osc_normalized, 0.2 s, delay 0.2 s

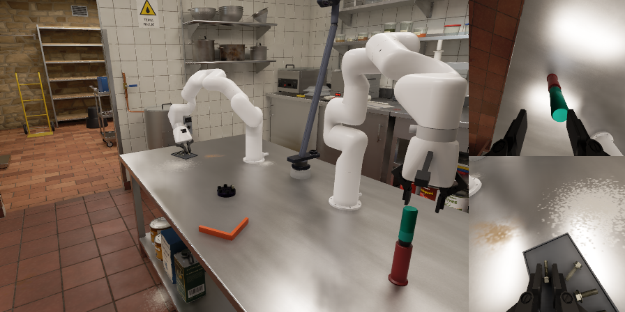R 343 -652 37, -2 69 -72, 99 -9 -12, 13. L 303 737 254, 0 0 -100, 34 -94 0, 56. Camera 1022 1076 584, -48 -82 -31, -86 51 -2

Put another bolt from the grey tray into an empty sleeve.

[0.009, 0.075, 0.137, -0.011, 0.097, -0.116, 1.00, 0.000, 0.000, 0.000, 0.000, 0.000, 0.000, -0.27]
